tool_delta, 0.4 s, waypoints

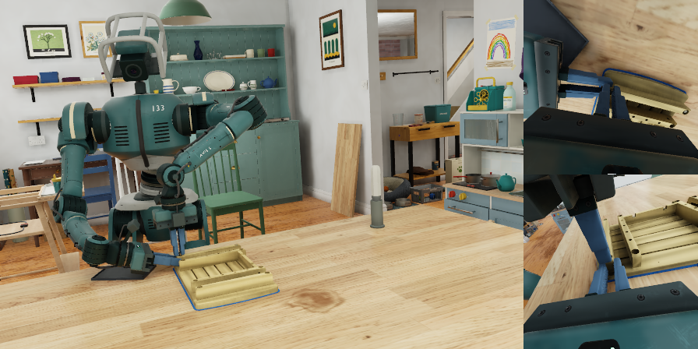R -267 418 1211, 89 32 32, 34 0 -94, 13. L -257 392 1220, 0 100 0, 91 0 41, 6. Base. Camera 447, -1 16 99, 100 8 0

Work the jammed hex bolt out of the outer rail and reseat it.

R492498502500497500487 L500500496500500500494 B500500500
